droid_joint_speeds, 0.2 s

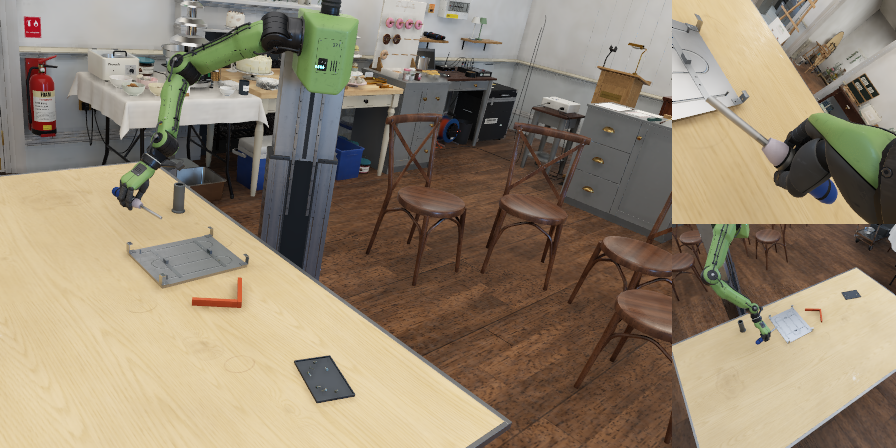R joints -40 55 85 -36 75, 227 -584 852, -15 -19 -97, 77 -63 1, 4, tips 16 38 123, 24 58 124, 5 57 123, -10 43 56. Torso joints 871. Base. Camera 2054 -379 1657, -89 23 -40, 18 97 15

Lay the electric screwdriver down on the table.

[-0.01, -0.04, -0.03, -0.12, 0.29, 1.00, 0.000, 0.000, 0.000, 0.000, 0.000, 0.000, 0.000, 0.000, 0.000, 0.000, 0.000, 0.000, 0.000, 0.000, 0.000, 0.00]
